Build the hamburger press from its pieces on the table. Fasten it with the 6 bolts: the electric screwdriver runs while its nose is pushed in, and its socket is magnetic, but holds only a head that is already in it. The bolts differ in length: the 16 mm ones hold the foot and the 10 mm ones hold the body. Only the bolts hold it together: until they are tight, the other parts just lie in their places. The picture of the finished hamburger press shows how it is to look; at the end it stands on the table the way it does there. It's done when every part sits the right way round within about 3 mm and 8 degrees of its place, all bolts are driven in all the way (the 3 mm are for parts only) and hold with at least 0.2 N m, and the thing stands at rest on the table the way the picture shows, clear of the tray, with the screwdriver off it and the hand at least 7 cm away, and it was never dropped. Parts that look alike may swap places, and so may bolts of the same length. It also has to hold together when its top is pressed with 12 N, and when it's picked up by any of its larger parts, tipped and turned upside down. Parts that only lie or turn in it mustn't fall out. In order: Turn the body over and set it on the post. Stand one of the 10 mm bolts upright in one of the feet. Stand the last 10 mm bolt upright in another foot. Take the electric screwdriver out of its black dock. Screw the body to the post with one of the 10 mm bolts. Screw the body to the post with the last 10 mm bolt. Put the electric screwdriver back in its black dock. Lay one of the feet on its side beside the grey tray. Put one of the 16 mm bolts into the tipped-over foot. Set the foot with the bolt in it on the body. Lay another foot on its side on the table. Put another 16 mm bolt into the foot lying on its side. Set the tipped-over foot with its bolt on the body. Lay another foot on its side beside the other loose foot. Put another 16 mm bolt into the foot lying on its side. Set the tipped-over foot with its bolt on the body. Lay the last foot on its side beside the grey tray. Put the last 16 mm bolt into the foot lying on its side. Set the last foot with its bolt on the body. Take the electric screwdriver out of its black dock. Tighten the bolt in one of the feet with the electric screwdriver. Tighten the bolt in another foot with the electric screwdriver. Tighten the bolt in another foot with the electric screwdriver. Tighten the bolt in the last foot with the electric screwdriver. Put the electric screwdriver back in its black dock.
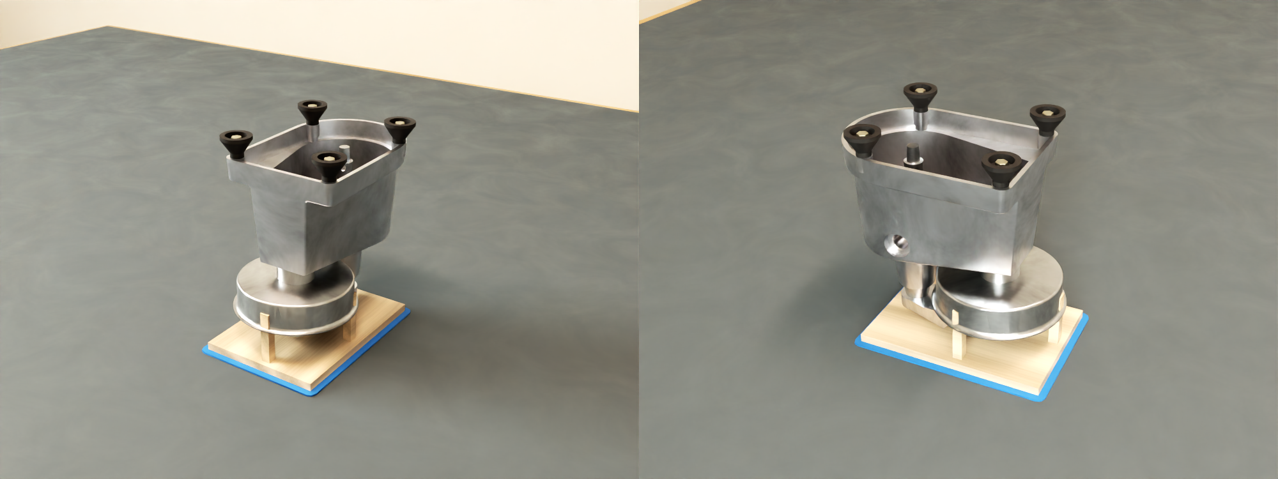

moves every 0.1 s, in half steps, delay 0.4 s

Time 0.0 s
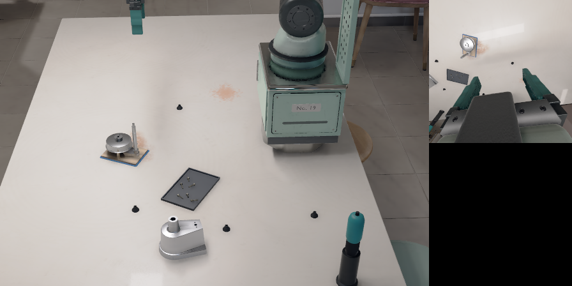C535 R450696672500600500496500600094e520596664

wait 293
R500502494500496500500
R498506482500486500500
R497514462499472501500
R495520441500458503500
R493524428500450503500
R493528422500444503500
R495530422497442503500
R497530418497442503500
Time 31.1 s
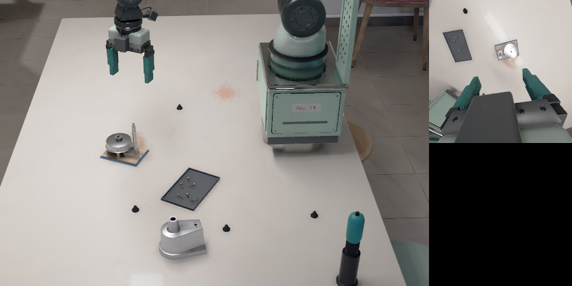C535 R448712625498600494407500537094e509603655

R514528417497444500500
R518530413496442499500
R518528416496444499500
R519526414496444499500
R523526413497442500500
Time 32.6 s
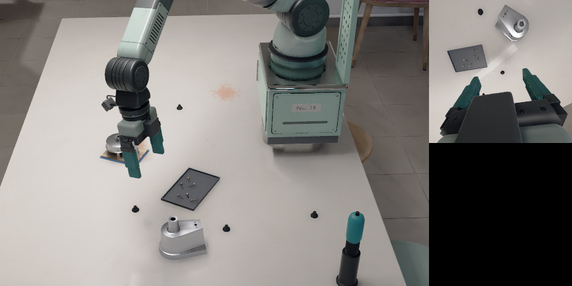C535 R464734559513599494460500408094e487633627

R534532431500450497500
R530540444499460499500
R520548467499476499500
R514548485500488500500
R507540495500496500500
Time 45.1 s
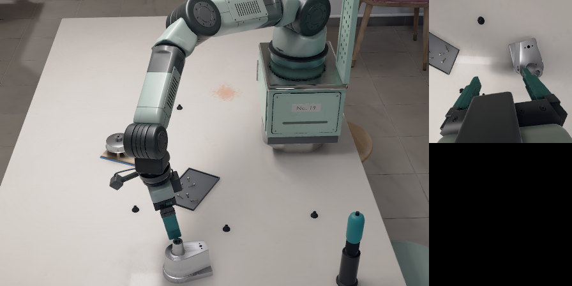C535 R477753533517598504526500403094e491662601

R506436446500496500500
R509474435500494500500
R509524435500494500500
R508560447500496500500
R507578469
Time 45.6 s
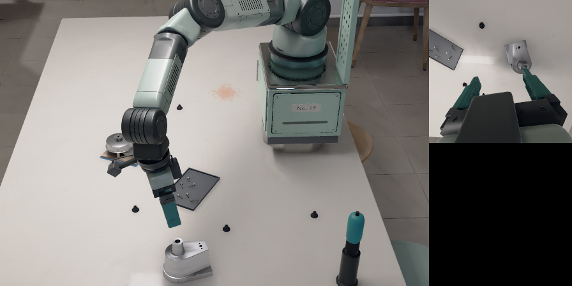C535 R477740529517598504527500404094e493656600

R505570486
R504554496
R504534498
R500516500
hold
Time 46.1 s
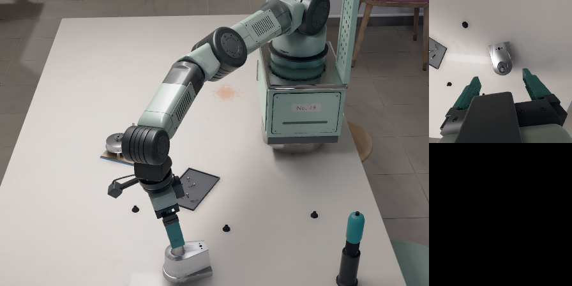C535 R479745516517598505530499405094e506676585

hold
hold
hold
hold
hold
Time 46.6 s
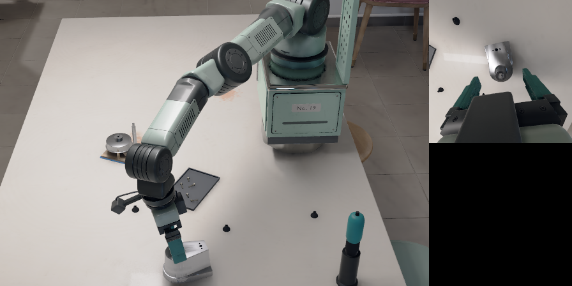C535 R480753515517598505530499405094e508682583

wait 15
R501504499
R503512500
R507528501500498500500
R507542501
R510552501
R509550502
R507538501
R504526501
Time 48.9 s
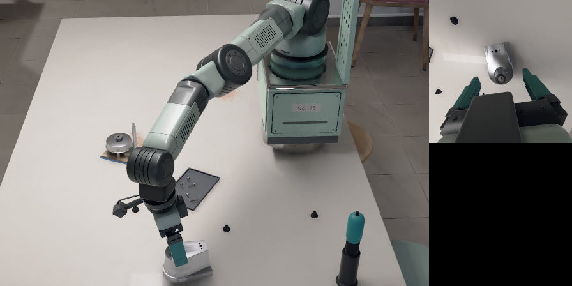C535 R481757515517598505531500405094e508683583

R501512499
hold
hold
hold
hold
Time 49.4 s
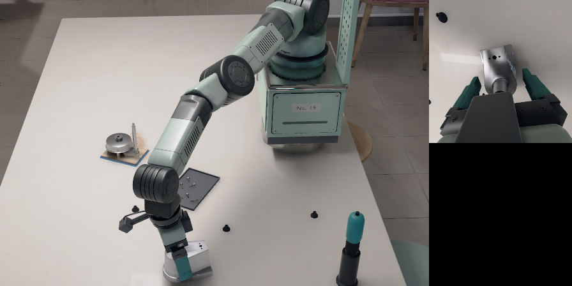C535 R483767515517598505531499405094e510690583

R500500500500500500460
R500500500500500500460
R500500500500500500460
R500500500500500500460
R500500500500500500460
R500500500500500500490
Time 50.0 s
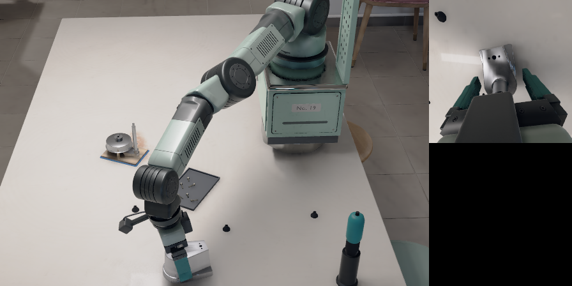C535 R483767515517598505531499405092e510691583

R500500500500500500490
R500500500500500500490
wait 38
R500490500
R499474501501500501500
R496458504502504510500
R493448513504510520500
R485448525506514532500
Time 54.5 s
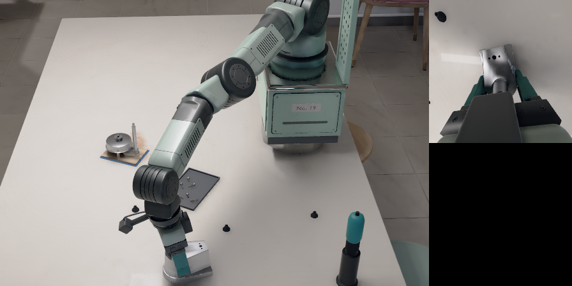C535 R483767515517598505531500405063e510691583

R482460535507520545500e496392516
R479470540509522552500
R480478539509524552500
R479480540511524553500
R480484542511524553500
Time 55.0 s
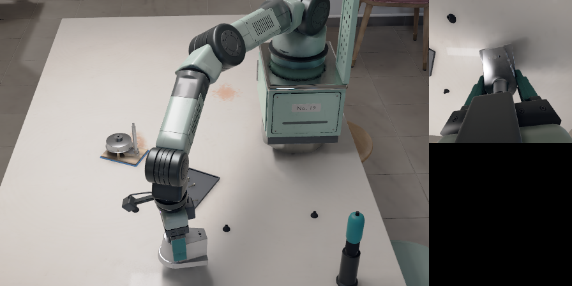C535 R480757519500600508523507403063e504672586

R482486540511524553500
R482488540511524556500
R482488540511524556500
R485486540509524555500
R486486542511524553500
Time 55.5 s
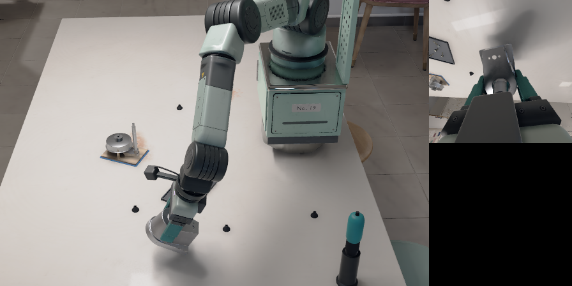C535 R475752529458588520496520402063e513654584

R486488542511524553500
R488492543511524553500
R492498541509524555500
R493504540511524553500
R493510537509522549500
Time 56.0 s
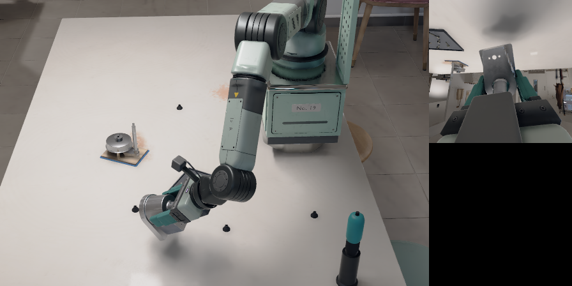C535 R470749540428558539465519408063e528658576

R494518530507518539500
R498528520504510525500
R499532510503506514500
R497526503
R497518500
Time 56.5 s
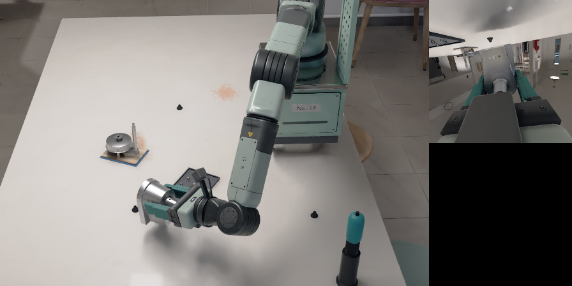C535 R468749550420519558442504419063e536679570

R500508500
hold
hold
hold
hold
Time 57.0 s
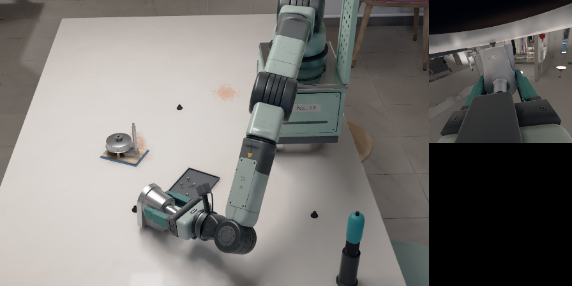C535 R468756552422510561439500421063e536694572

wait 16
R499502499
R499506499
R500506500
R500506500
R500506500
R500506500
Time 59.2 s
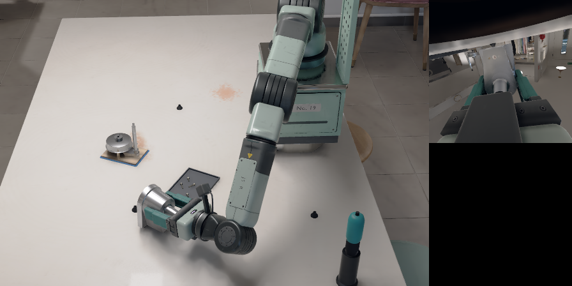C535 R468756552421511561439500421063e536694572

R500504500
R500502500
R500504500
R500500500
hold
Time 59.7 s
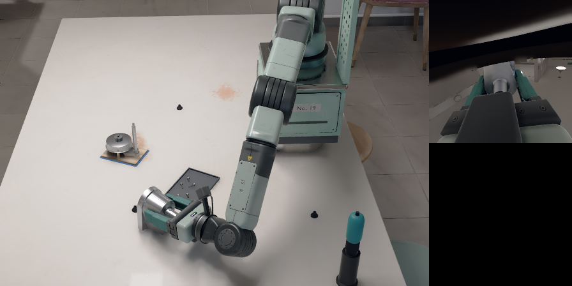C535 R468758552421511561439500421063e536697572

hold
hold
hold
hold
hold
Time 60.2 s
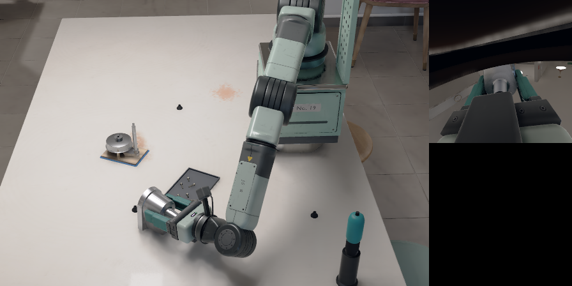C535 R468758552421510561439500421063e536697572

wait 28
R500500500500500500531
hold
hold
hold
hold
hold
R499500501497500494500
R497498503491500489500
R493494505484500479500
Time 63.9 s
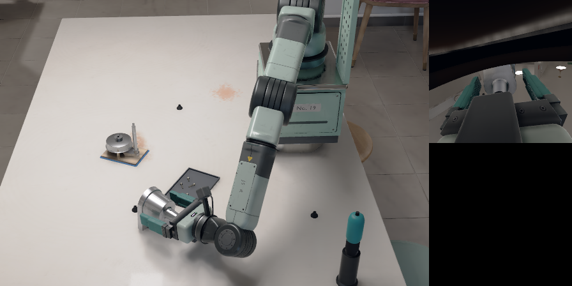C535 R468758552421510561439500421094e536697572

R489492506475500468500
R488492508467500459500
R490492507464500453500
R492494509464500453500
R492496506464500453500
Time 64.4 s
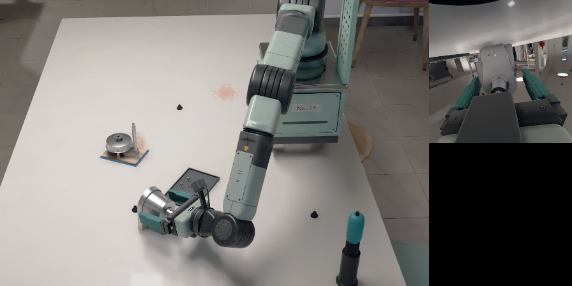C535 R467757553423523560439500421094e534689571

R492496506464500453500
R493496505464502453500
R493496505464500453500
R493498505464500453500
R495498506466500455500
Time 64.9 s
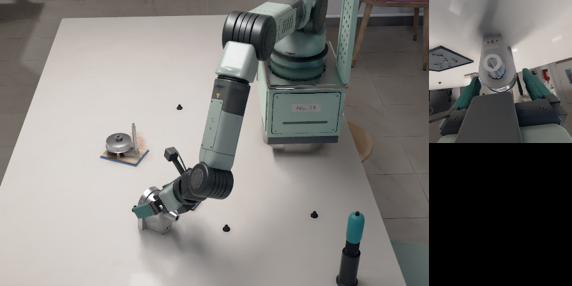C535 R464756555441567545439500421094e522659578

R495498506464500453500
R496498504464500453500
R493498505464500453500
R496500504466500452500
R495500506464500453500
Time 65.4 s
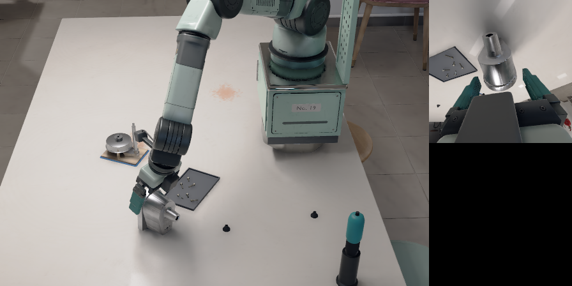C535 R463755556475595519439500421094e503643596

R493500505464500453500
R493502505466500455500
R495502506470500459500
R497502503476500470500
R499500501487500482500
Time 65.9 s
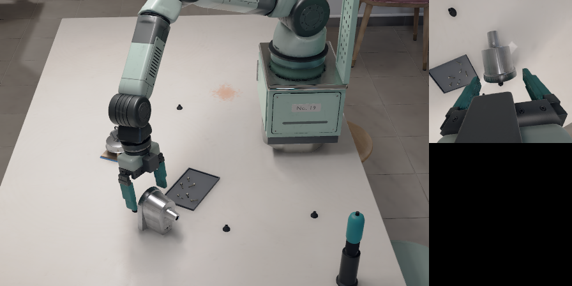C535 R462754557514598488439499421094e482647621

hold
hold
hold
hold
hold
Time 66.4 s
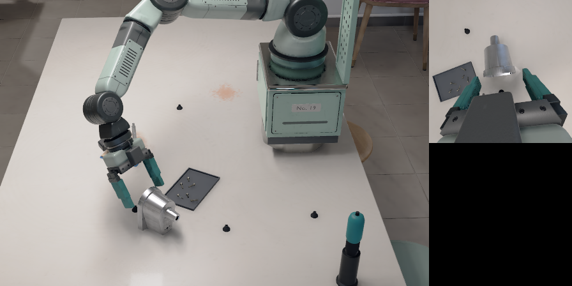C535 R461754557539587469439500421094e472662637

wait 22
R500502500
R504508498
R508516494
R514526491500502500500
R515530489
R512526492
R507514495
hold
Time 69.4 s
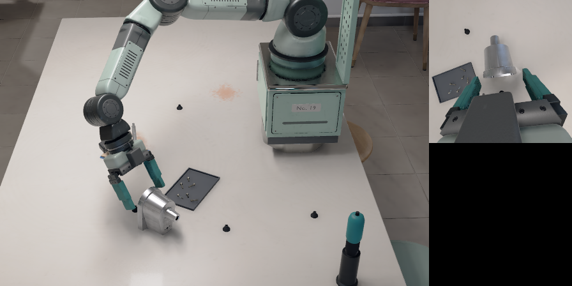C535 R461756557539587469439500421094e472664637

R501502499
hold
hold
hold
R500500500500500500460
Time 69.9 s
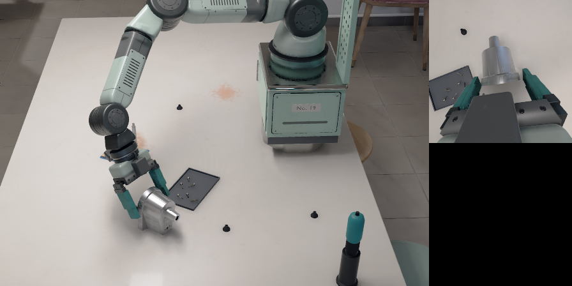C535 R464761555539587469438500422094e472666635

R500500500500500500460
R500500500500500500460
R500500500500500500460
R500500500500500500460
R500500500500500500490
R500500500500500500490
R500500500500500500490
hold
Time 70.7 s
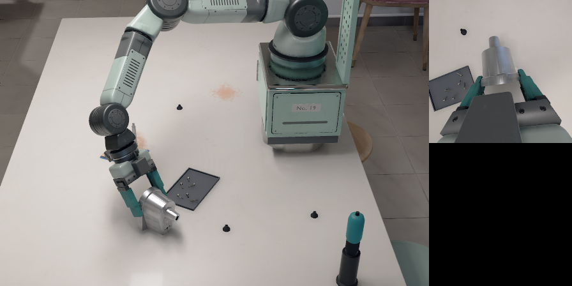C535 R464761555539587469438500422075e472666635

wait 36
R500496500
R499480501
R496462510503498506500
R487446532508496515500
R480444555515496528500
R468446579523494540500
R467454592527492547500
R467458598529490548500
R468458596529490548500
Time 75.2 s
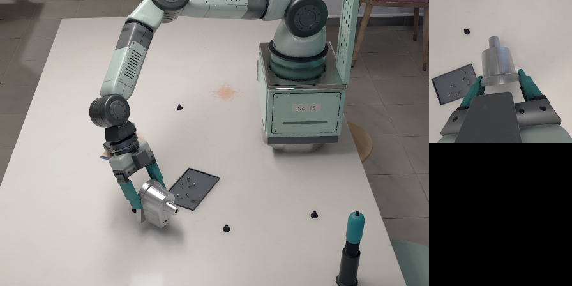C535 R463755558535589472439499421074e473659636

R466454599530492550500
R470454595530492550500e579418467
R473454592529492548500
R476456584527492544500
R480458577526492540500
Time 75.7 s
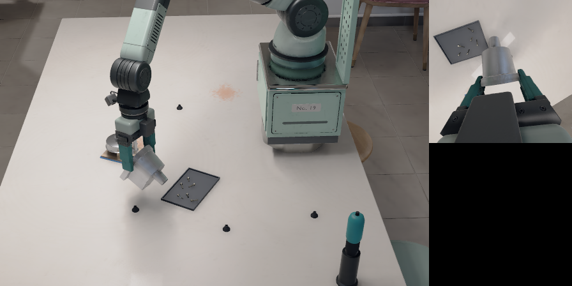C535 R455743581497600495446494416074e486629636

R483460574524494539500
R486462571523494537500
R487464567523494537500
R488462566521494539500
R488466563521494536500
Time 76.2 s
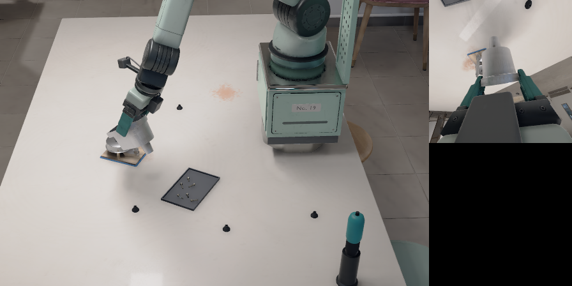C535 R448732603458589516455495411074e506612627

R489478553518494530500
R493492537514496524500
R498504520508498512500
R500510506
R500508500501500501500
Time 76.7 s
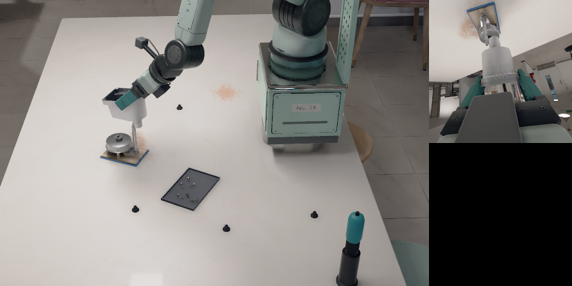C535 R445722621431566528461498408074e514609622

hold
hold
hold
hold
hold
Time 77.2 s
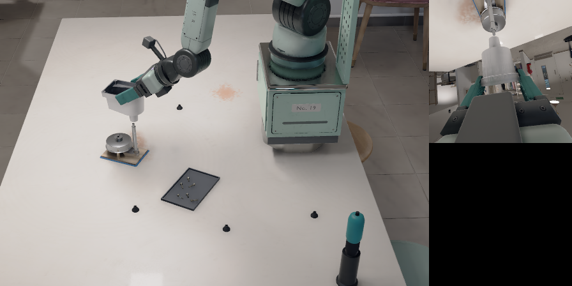C535 R444723626424557531463500407074e511612619

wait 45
R500502500
R497506500499500501500
R497510500
R499510501
R500508500
R500506500
R500506500
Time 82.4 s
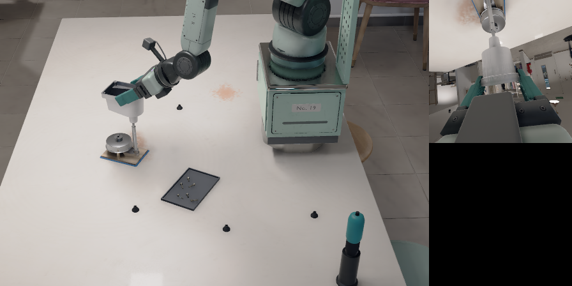C535 R444724626423556531463500407074e511613619

R500508500
R500508500
R501506499
R501506499
R500508500
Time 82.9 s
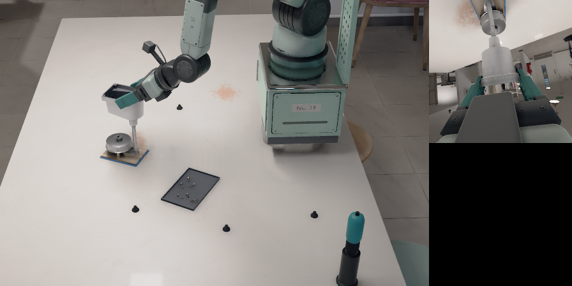C535 R444726626423556530463500407074e509614618

R500510500
R500510500
R500508500
R500510500
R501510501
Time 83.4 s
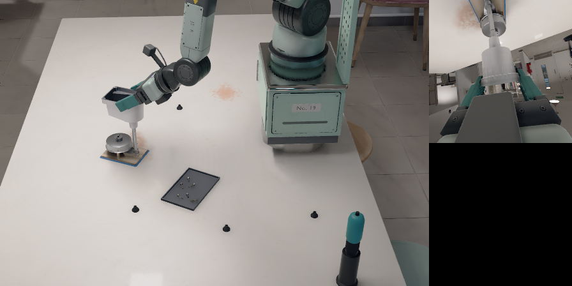C535 R444728626423556530463499407074e508616617

R501510501
R500510500
R500512500
R500510500
R500510500
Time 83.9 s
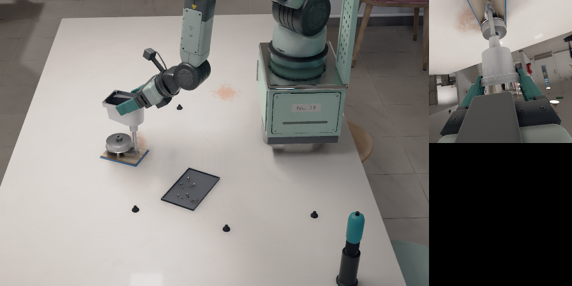C535 R444731626423556530463499407074e506618616

R501510501
R501512501
R501512501
R501512501
R501510501
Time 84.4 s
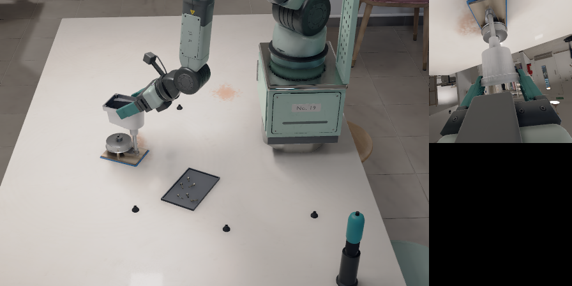C535 R444734626423556530463500407074e504621615

R501510501
R501510501
R501512501
R501512501
R501512501
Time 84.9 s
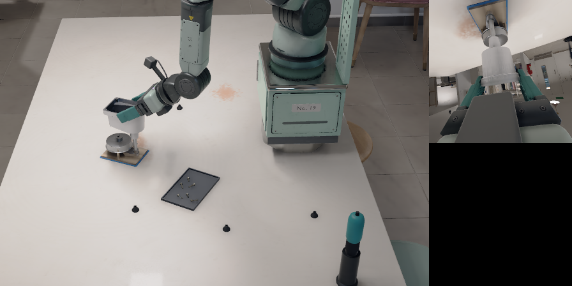C535 R444737626423556530463499407074e502624614

R501512501
R501512501
R501512501
R501512501
R501512501
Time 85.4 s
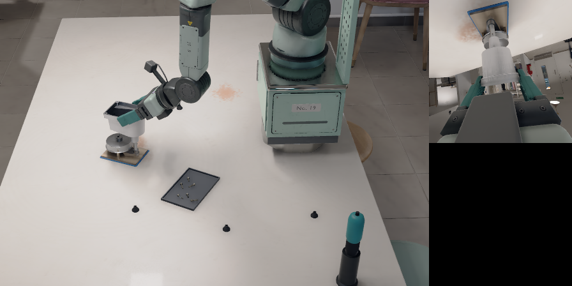C535 R444740626423556530463499407074e501626613

R501512501
R501512501
R501510501
R501510501
R501510501
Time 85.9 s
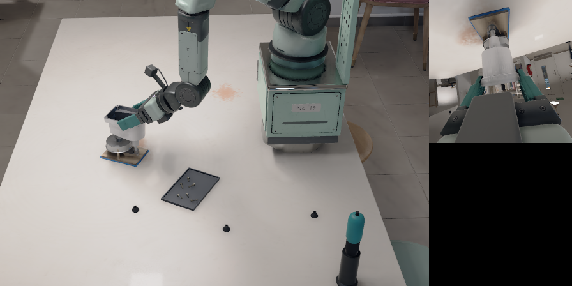C535 R444743626423556530463499407074e499629612

R501510501
R501508501
R501506501
R501506501
R500508500
